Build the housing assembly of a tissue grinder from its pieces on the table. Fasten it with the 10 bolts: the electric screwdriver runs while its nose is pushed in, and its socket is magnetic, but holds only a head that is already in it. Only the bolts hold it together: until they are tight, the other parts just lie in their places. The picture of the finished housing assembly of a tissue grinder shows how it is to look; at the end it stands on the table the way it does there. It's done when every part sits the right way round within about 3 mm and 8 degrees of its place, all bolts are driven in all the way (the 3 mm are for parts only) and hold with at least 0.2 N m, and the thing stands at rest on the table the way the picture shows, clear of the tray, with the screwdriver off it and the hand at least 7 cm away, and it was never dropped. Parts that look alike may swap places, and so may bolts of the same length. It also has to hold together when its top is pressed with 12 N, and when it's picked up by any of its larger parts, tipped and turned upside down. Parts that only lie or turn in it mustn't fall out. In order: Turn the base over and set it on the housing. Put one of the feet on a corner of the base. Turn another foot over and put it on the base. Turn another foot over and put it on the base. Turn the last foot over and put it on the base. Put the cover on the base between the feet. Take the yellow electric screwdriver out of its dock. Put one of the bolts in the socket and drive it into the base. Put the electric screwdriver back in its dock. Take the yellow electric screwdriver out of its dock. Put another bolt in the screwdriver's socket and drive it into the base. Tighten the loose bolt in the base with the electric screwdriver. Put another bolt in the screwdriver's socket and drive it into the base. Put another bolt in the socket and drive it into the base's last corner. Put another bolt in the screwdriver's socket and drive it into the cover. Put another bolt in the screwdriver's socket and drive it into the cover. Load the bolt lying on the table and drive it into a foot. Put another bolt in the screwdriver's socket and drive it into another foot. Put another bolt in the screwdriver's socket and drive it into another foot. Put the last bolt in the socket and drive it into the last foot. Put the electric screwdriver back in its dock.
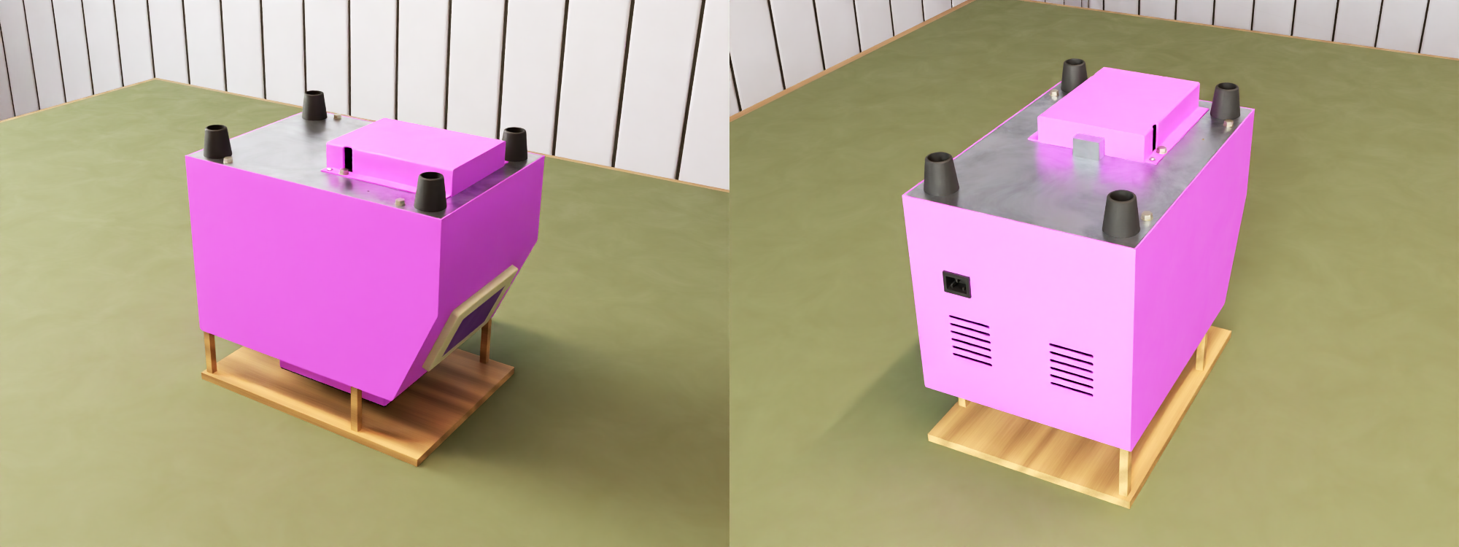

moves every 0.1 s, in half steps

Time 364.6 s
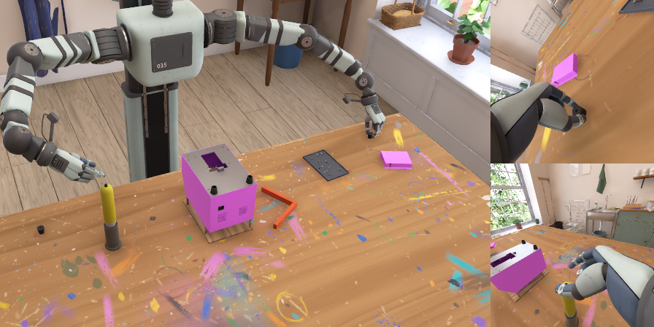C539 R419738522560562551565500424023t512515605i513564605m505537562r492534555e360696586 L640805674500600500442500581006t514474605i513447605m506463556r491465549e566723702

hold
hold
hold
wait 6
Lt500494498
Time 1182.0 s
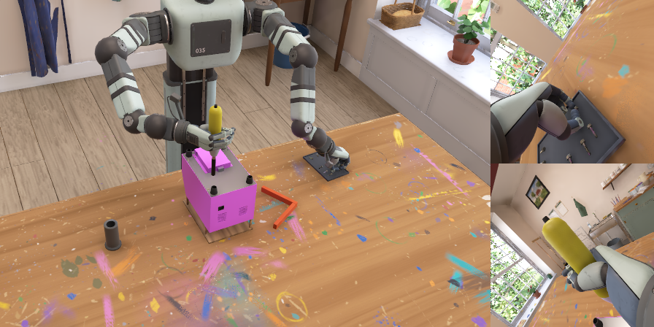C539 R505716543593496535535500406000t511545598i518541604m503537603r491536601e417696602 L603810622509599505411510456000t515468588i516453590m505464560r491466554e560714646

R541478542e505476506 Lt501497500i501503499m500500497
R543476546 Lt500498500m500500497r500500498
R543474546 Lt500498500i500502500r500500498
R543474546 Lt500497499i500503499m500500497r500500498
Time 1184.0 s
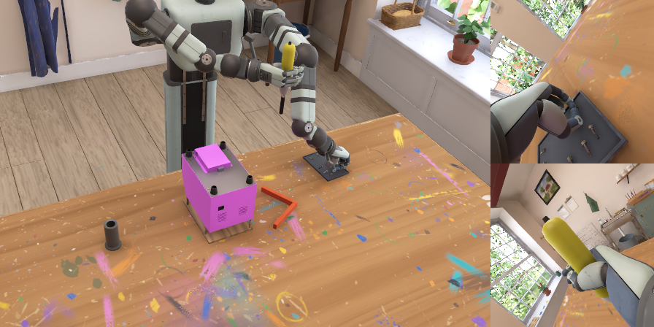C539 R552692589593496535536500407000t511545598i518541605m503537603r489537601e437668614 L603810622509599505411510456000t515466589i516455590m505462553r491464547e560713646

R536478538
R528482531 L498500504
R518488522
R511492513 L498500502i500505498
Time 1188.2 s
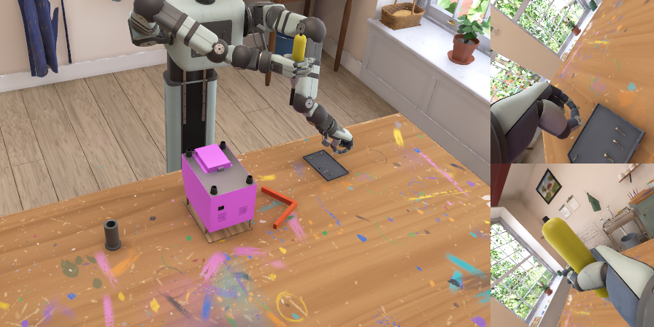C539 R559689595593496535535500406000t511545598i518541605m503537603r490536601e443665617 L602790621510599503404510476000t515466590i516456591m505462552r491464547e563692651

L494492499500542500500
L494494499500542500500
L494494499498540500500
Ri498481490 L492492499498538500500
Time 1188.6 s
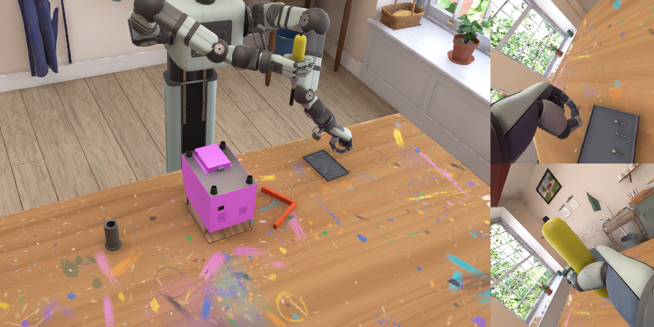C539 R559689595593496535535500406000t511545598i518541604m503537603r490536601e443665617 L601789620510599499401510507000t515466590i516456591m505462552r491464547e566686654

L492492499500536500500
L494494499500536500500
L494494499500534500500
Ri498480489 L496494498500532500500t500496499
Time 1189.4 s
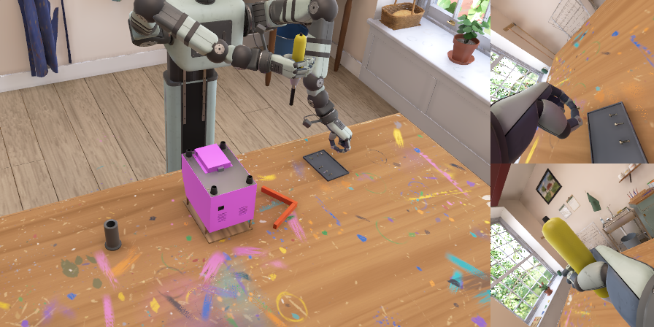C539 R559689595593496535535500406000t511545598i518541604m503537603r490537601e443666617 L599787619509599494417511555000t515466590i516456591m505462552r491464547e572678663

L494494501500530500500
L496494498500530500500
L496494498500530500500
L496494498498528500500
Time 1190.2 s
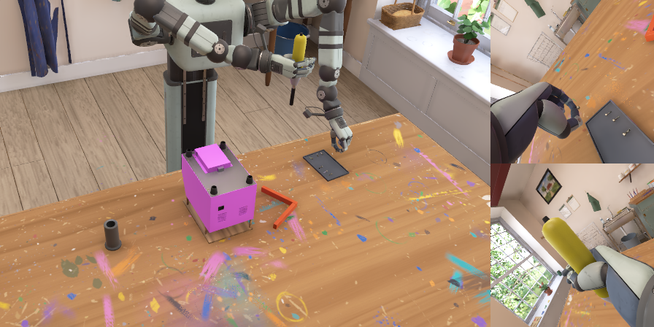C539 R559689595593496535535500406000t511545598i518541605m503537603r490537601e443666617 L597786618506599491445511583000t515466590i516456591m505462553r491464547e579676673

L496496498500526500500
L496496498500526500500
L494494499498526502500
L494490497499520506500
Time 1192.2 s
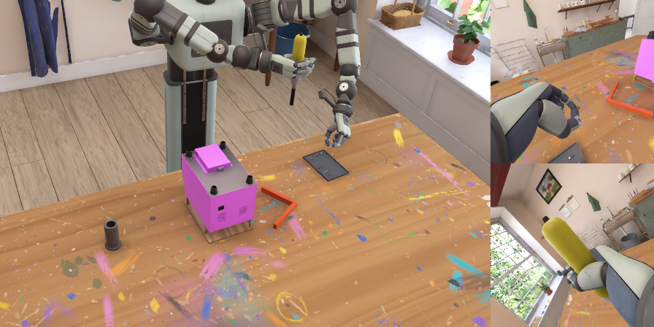C539 R559689595593496535535500406000t511545598i518541605m503537603r490537600e443666617 L584772606446579470458506590000t515466590i516456591m505462553r491464547e593684688

L485486492492496519500
L485486492492496519500
Ri498480489 L485488492492496519500
L485486490492498519500
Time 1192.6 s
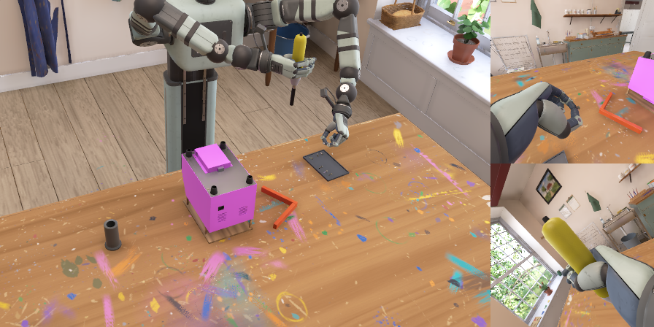C539 R559689595593496535535500406000t511545598i518541604m503537603r490537600e443666617 L581769603437568464455505589000t515466590i516456591m505462552r491464547e595688690

L485486492492498519500t500497499
L485486492492496517500
Ri498481490 L485486492492496517500
L485486492492498517500
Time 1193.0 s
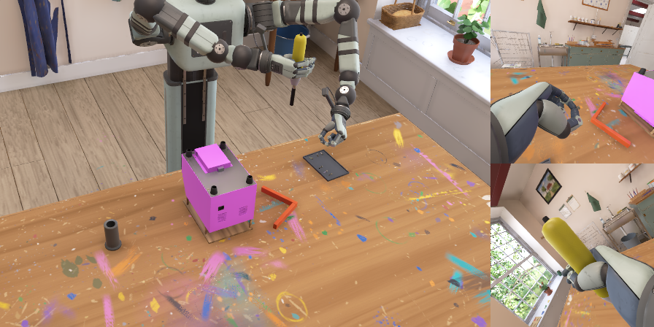C539 R559689595593496535535500406000t511545598i518541604m503537603r490537600e443666617 L578767601429557459452503588000t515466590i516456591m505462553r491464547e596692691

L485486492492498519500
L487488491492496519500
Ri498480489 L485488492490496517500
L483486492490498517500
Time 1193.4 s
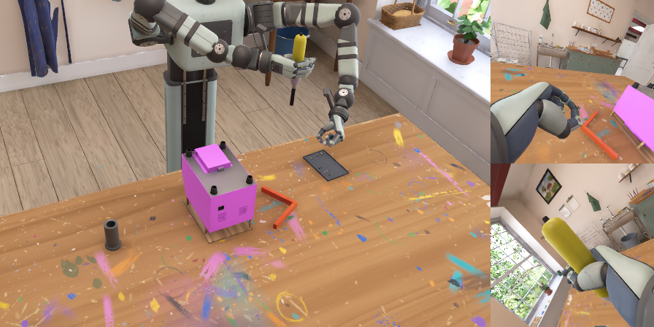C539 R559689595594496535535500406000t511545598i518541605m503537603r490537600e443666617 L576764599423545455450502587000t515466590i516456591m505462552r491464547e598697691

L483486492492498517500
Rt508518489 L485486492492496517500
L485486492490496517500
L485488492490498517500
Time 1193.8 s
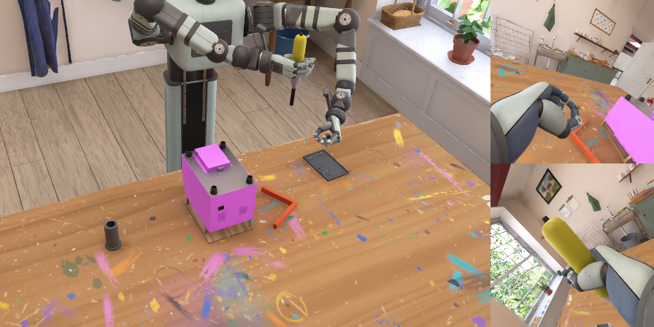C539 R559689595593496535535500406000t511545598i518541604m503537603r490537600e443666617 L572761596419530450448501585000t515466590i516456591m505462553r491464547e598701690

L485488492490498517500
L483488492490498517500
L483488492490496517500
L485488490490496517500
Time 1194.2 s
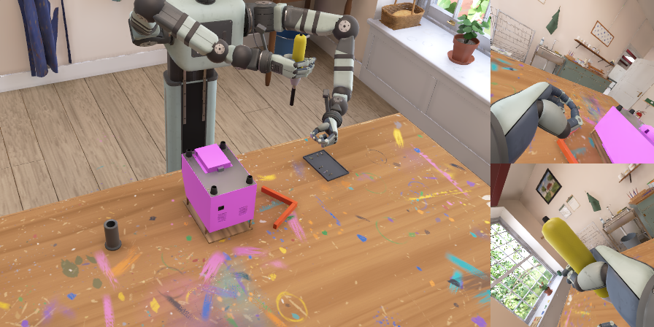C539 R559689595594496535535500406000t511545598i518541604m503537603r490537600e443666617 L569758594417515447446501584000t515466590i516456591m505462553r491464547e598706688

L485488490490498515500
L483488492490498515500
L483488492490498515500
L485488492489496513500
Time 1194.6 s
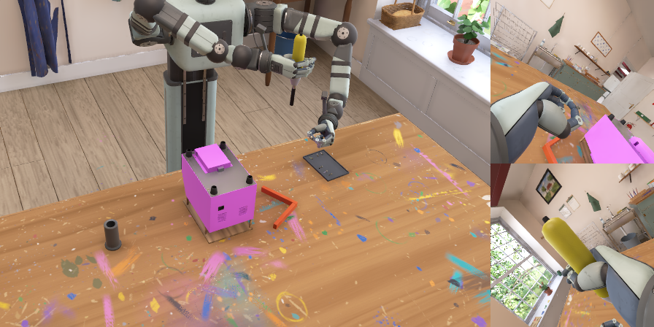C539 R559689595594496535535500406000t511545598i518541604m503537603r490537600e443666617 L567756591417501445445500583000t515466590i516456591m505462553r491464547e597712685

Rr500501500 L485488492489496513500
L483488492492498515500
L483490494492498515500
L485490494489498513500
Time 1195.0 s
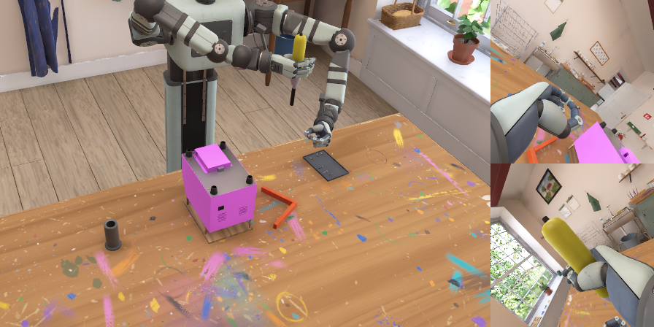C539 R559689595594496535535500406000t511545598i518541604m503537603r490538600e443666617 L564753589418489443443500582000t515466590i516456591m505462553r491464547e596716683

L487490493491498511500
L489490495493498509500
L492492499495498507500
L494496499
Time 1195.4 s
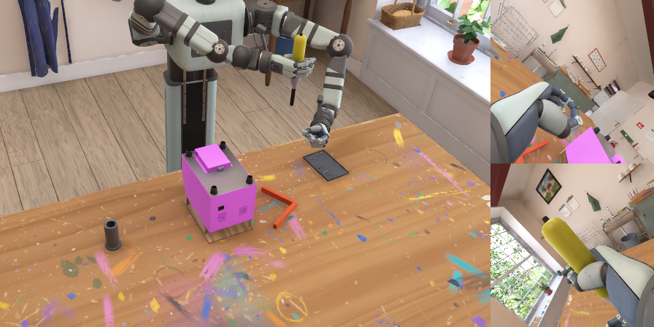C539 R559689595594496535535500406000t511545598i518541604m503537603r490538600e443666617 L562751588420480443442500581000t515466590i516456591m505462553r491464547e594720681

L496498500498500502500
hold
hold
hold
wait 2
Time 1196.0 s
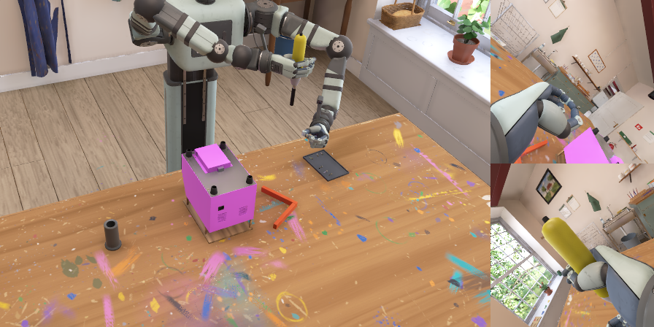C539 R559689595593496535535500406000t511545598i518541604m503537603r490538600e443666617 L562751587421478443442500581000t515466590i516456591m505462553r491464547e594721680

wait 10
Rr499501500
hold
hold
Rr500501501
Rt508517490
hold
Rr500498500
Rr500498499
hold
Rr500499500
Rr500500501
hold
Rr500499500
Rr501498499
hold
Rt507517490
hold
hold
hold
hold
hold
hold
Rr500498499
hold
hold
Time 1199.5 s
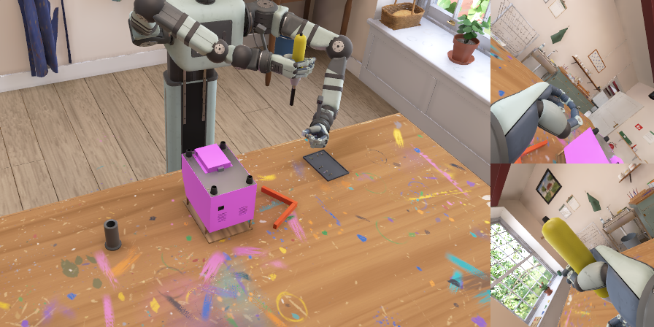C539 R559689595593496535535500406000t511545598i518541604m503537603r490537601e443666617 L562751587421478443442500581000t515466590i516456591m505462552r491464547e594721680

Rr500499500
Rr500500501
hold
Rr500499499
Ri498481490r501497499
hold
Rr500499500
Ri497480489r500498499
hold
Rt507517491r500499499
Ri497482490
hold
Rt507517490r501500500
hold
Rr501499500
Rr500498499
R496498502t505519488i497482490r501497498
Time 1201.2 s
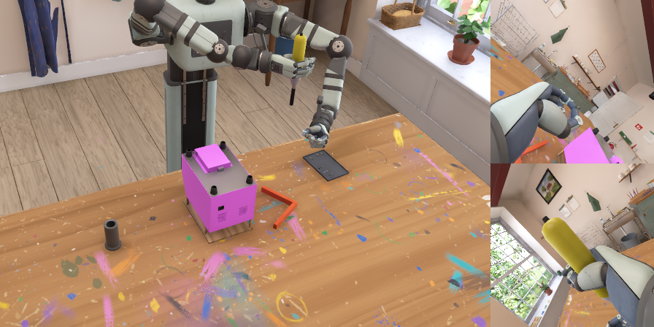C539 R559689595593496535535500406000t512545598i518540604m503536602r490537601e443666617 L562751587421478443442500581000t515466590i516456591m505462553r491464547e594721680

R500506502
R506516499
R513532495r500499500
R519546492500500502500
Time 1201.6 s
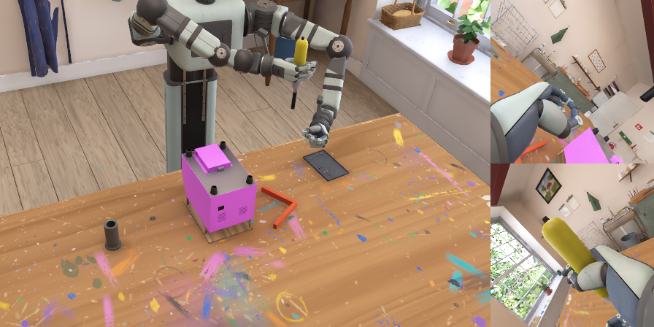C539 R561693594593497535535500406000t511546598i518540604m503536602r491536600e445668615 L562751588421478443442500581000t515466590i516456591m505462553r491464547e594721680

R521554490
R523554489
R521554492
R519550492502500502500r500498499 L496496502
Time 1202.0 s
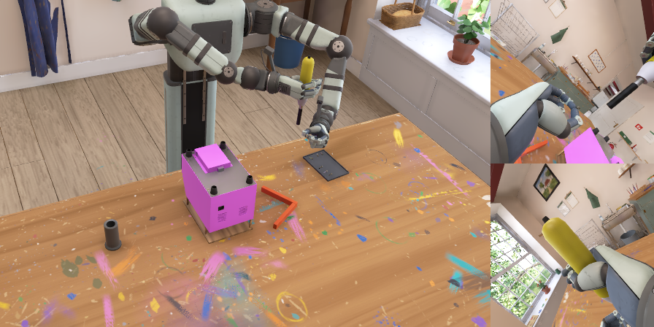C539 R566704592593497535536500407000t511546597i518540604m503536602r490536601e453677612 L562751587421479443442500581000t515466590i516456591m505462553r491464547e594721680

R513538495
R508522497
R502508500r501498499
hold
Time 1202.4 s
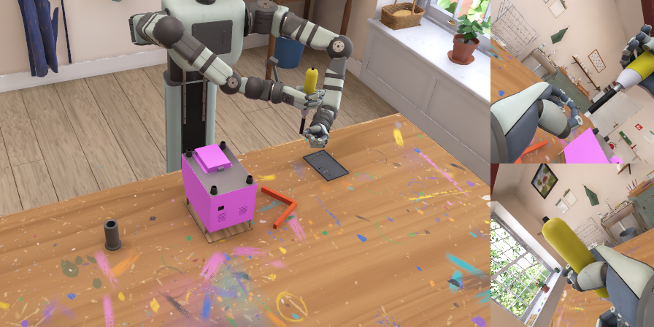C539 R569712590593497536536502407000t511546597i518540604m503536602r490536600e456682611 L562751587421479443442500581000t515466590i516456591m505462553r491464547e594720680

hold
hold
R496498502
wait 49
R498496502
R502496504
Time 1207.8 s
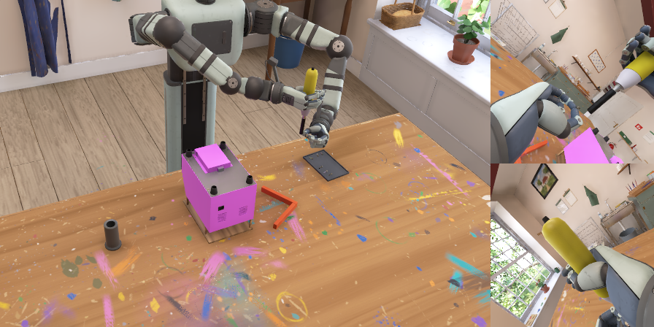C539 R569712590593497535535502407000t511546597i518540604m503536602r490536600e457682611 L562751587421478443442500581000t515466590i516456591m505462553r491464547e594721680

R507498507
R513498509
R517498508
R515498506
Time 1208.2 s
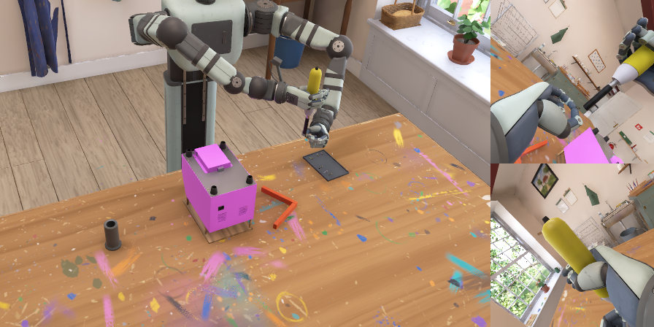C539 R573713591593497535536502407000t511546597i518540604m503536602r490536600e459683612 L562751587421478443442500581000t515466590i516456591m505462553r491464547e594721680

R509500507
hold
hold
hold
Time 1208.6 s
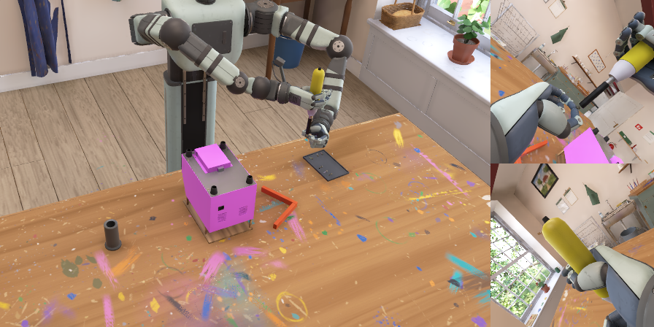C539 R574713592593497535536502407000t511546597i518540604m503536602r490536600e460684612 L562751587421479443442500581000t515466590i516456591m505462553r491464547e594721680

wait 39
R498498502
R498500502
R496500502
R496500502
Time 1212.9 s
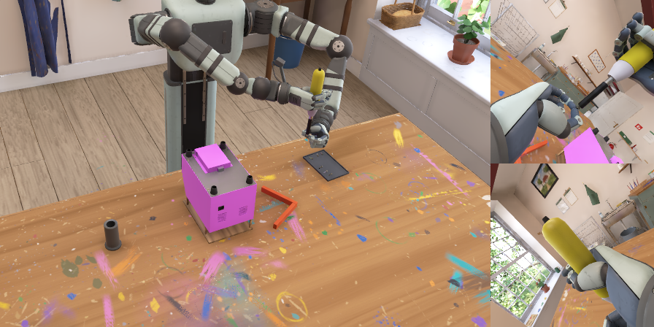C539 R574713592593497535536502407000t511546597i518540604m503536602r490536600e461684612 L562751587421478443442500581000t515466590i516456591m505462553r491464547e594721680

R496500500
R496500502
hold
R496498502
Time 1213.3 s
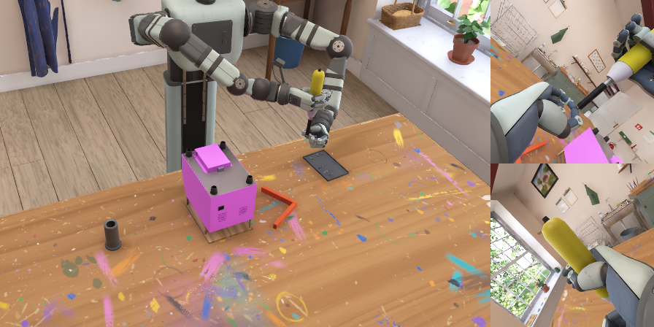C539 R574714592593497535535502407000t511546597i518540604m503536602r490536600e461684612 L562751587421478443442500581000t515466590i516456591m505462553r491464547e594721680

R496498502
hold
hold
hold
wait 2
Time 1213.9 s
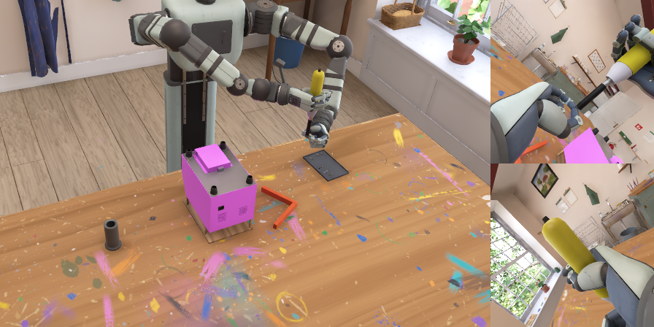C539 R574714592593497535536502407000t511546597i518540604m503536602r490536600e461684612 L562751587421478443442500581000t515466590i516456591m505462553r491464547e594720680

Re497512492
hold
hold
hold
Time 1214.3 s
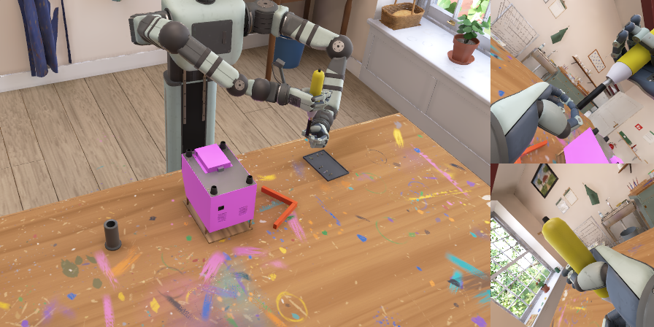C539 R574714592593497535536502407000t511546597i518540604m503536602r490536600e460686611 L562751587421478443442500581000t515466590i516456591m505462553r491464547e594720680

hold
R496498502
hold
hold
R496498502
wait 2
R496496502
R496492502
R496490502
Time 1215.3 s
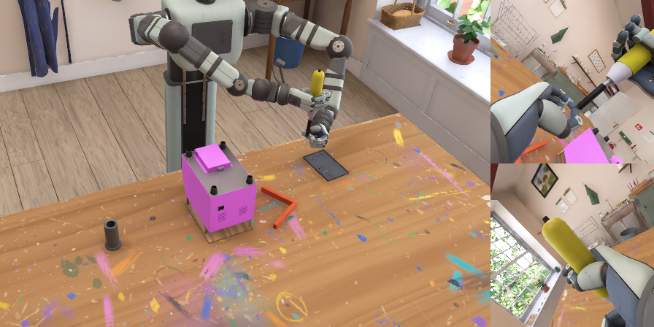C539 R574714592593497535536502407000t511546597i518540604m503536602r490536600e460685611 L562751587421478443442500581000t515466590i516456591m505462553r491464547e594720680

R496488502
hold
hold
R496494500
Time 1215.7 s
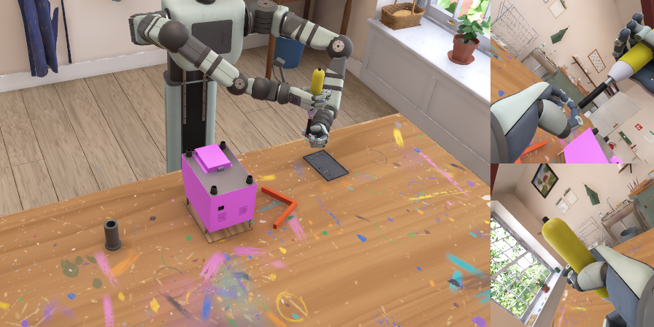C539 R574713592593497535536502407000t511546597i518540604m503536602r490536600e460685611 L562751587421478443442500581000t515466590i516456591m505462553r491464547e594720680

hold
Lt501494497i501503499
hold
hold
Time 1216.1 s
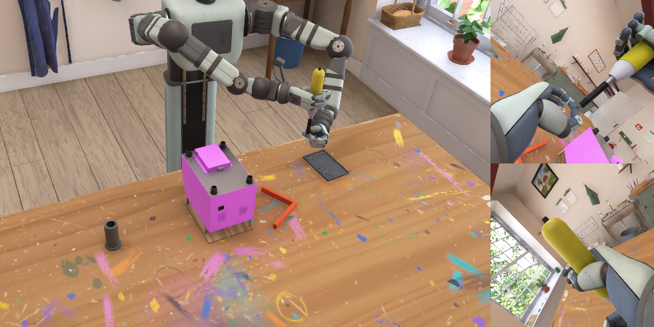C539 R574713592593497535536502407000t511546597i518540604m503536602r490536600e460685611 L562751588421479443442500581000t515465590i517457590m505462553r491464547e594720680

Li500504498
hold
hold
hold
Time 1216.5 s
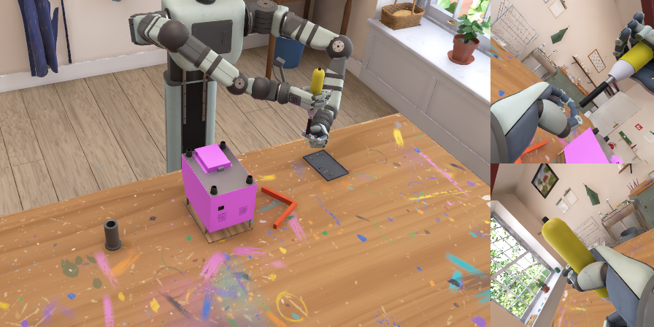C539 R574713592593497536536502407000t511546597i518540604m503536602r490536600e460685611 L562751588421478443442500581000t515465590i516457590m505462553r491464547e594720680

hold
R496498502500502500500
hold
hold
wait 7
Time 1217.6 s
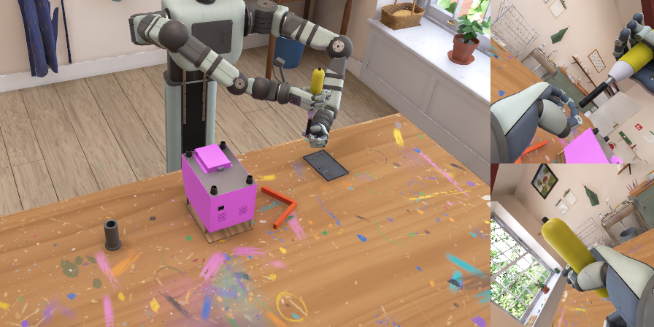C539 R574713592594497535535501406000t511546597i518540604m503536602r490536600e460685611 L562751588421478443442500581000t515465590i516457590m505462553r491464547e594720680

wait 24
Lt500497498i500502499m500500501r500500501
Lt500503499i499497500m500501505r500501504
Lt500508501i499492501m500501507r500501504
Lt500508501i499491501m500501504r500502506
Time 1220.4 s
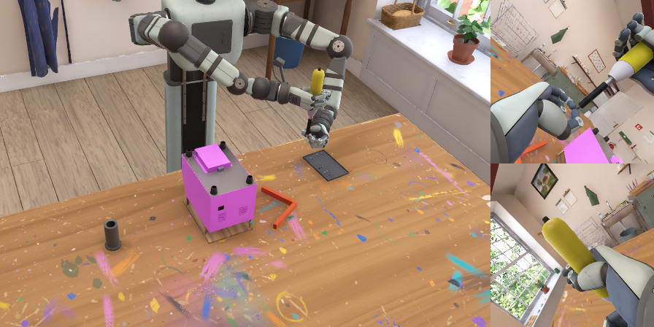C539 R574713592594497535535502406000t511546597i518540604m503536602r490536600e460685611 L562751587421478443442500581000t515470590i515452591m505463558r492465551e594720680

Lm500500502r500501505
R496496502 Lm500500502
Lm500500504
hold
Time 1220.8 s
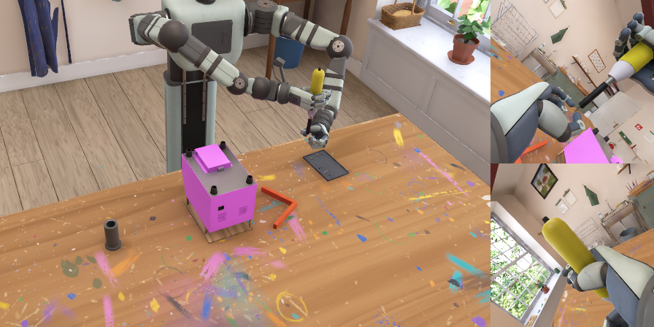C539 R574713592594497535535502406000t511546597i518540604m503536602r490536600e460685611 L562751587421478443442500581006t515474591i515447591m505464561r492466555e594720680

hold
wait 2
L498498502
L505500508
L514502515
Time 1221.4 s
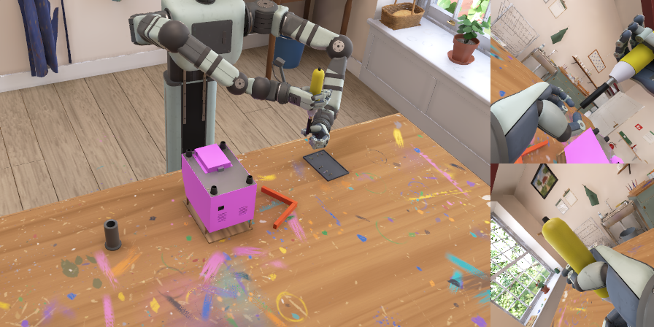C539 R574713592594497535535502406000t511546597i518540604m503536602r490536600e460685611 L563752588421478443442500581006t515474591i515447591m505463562r492466555e594721681

L518504516
L516502516
L507500511
R496496502
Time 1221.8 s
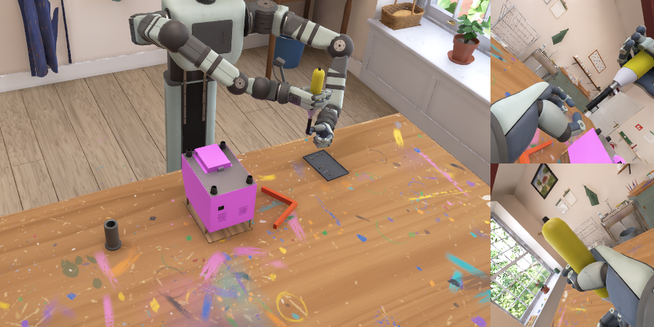C539 R574713592594497535535502406000t511546597i518540604m503536602r490536600e460685611 L566752591421478443442500581006t515474591i515447591m505463562r492466555e595721683

hold
hold
hold
L498498502
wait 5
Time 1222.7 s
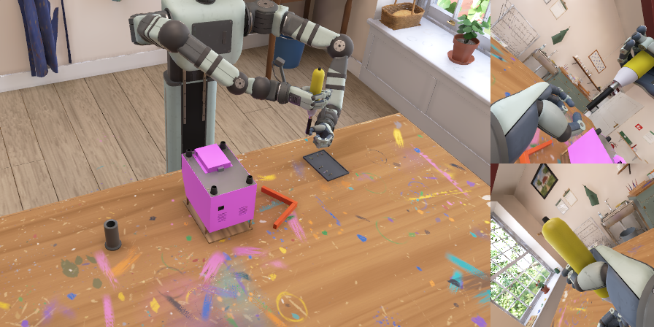C539 R574713592594497535535502406000t511546597i518540604m503536602r490536600e460685611 L567752591421478443442500581006t515474591i515447591m505463562r492466555e595721683

hold
hold
hold
hold
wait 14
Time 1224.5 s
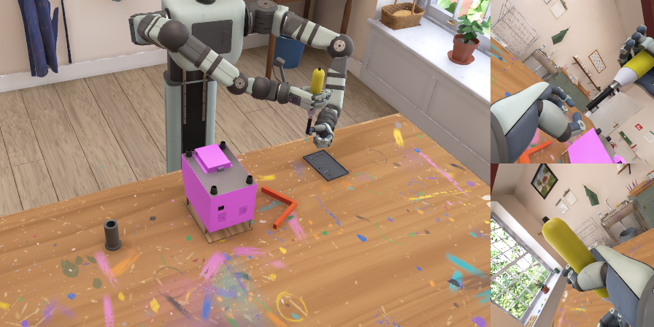C539 R574713592594497535535502406000t511546597i518540604m503536602r490536600e460685611 L567752591421478443442500581006t515474591i515447591m505463562r492466555e595721683

hold
hold
hold
hold
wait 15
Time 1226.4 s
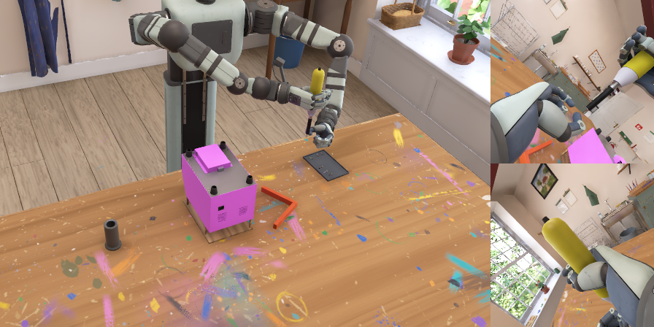C539 R574713592594497535535502406000t511546597i518540604m503536602r490536600e460685611 L567752591421478443442500581006t515474591i515447591m505463562r492466555e595721683

hold
hold
hold
hold
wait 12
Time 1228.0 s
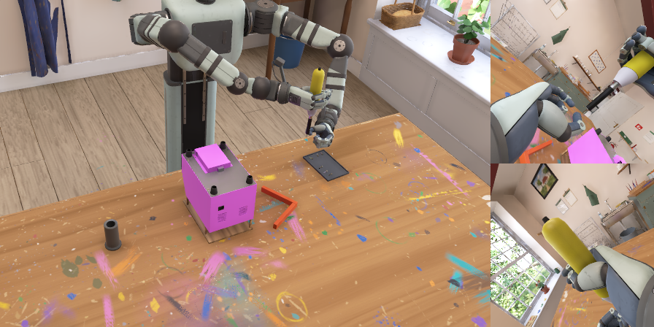C539 R574713592594497535535502406000t511546597i518540604m503536602r490536600e460685611 L567752591421478443442500581006t515474591i515447591m505463562r492466555e595721683

hold
hold
hold
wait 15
R488496501
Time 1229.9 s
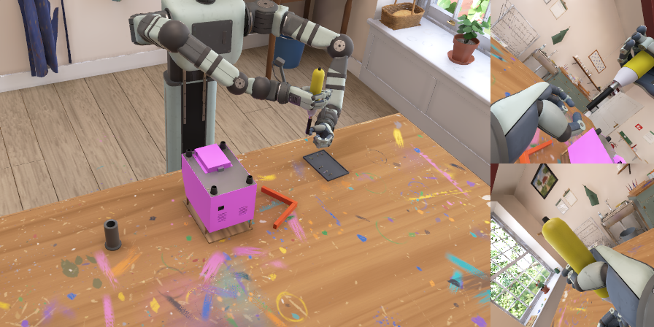C539 R574713592594497535535502406000t511546597i518540604m503536602r490536600e460685611 L567752591421478443442500581006t515474591i515447591m505463562r492466555e595721683

R476496501
R459498496
R443498494
R431498493 L494496503502500498500
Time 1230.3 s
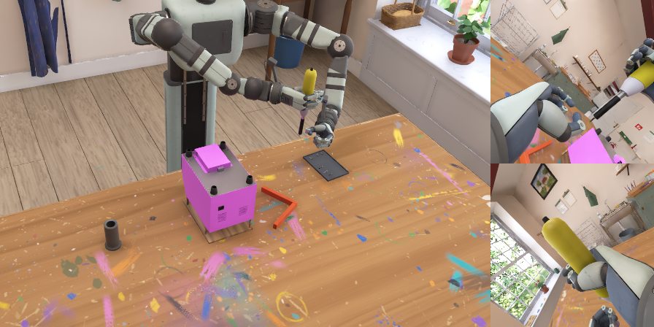C539 R567713591594497535535502406000t511546597i518540604m503536602r490536600e454683610 L567752591421478443442500581006t515474591i515447591m505463562r492466555e595721683

R423500494 L492492503
R421500494 L486480503504502496500
R421498494 L476468505505502491500
R419500495 L464452504507504487500
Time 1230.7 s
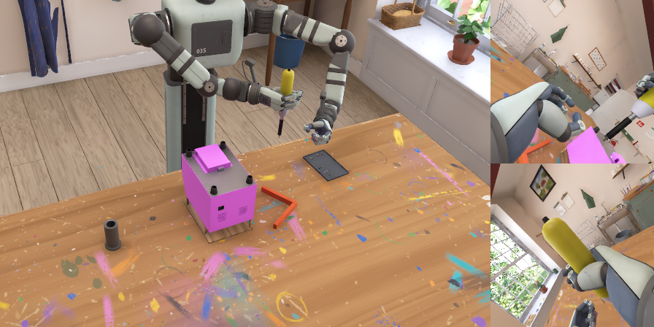C539 R551714589594497534534502406000t511546597i518540604m503536602r490536600e441680607 L564749591419483443442500582006t515474591i515447591m505463562r492466555e596716684

R417500493 L452440505510506485500
R417500493 L445432508512506483500e507426527
R417500493 L443426510512506481500
R421500494 L443426510512506479500
